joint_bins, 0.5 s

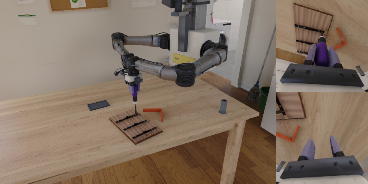R joints 96 44 -105 120 88 -79 71, 438 -171 172, 0 0 -100, 8 -100 0, 46. L joints 85 16 -86 92 86 -93 -13, 517 -5 201, 0 -1 -100, -100 -2 0, 34. Torso joints 449. Base. Camera 1193 999 763, -52 -74 -43, -81 59 -4

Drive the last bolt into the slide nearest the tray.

128 128 128 128 128 128 128 125 127 128 128 128 127 129 128 4 128 128 128 128
